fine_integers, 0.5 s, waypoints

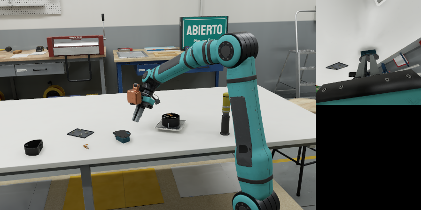R 546 410 83, -38 45 -81, -77 -64 1, 10. Camera -814 509 607, 94 -15 -32, -16 -99 -2
54607,40963,8287,-25027,11806,8199,1000

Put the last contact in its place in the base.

46341,58479,5749,-28385,13319,361,1000
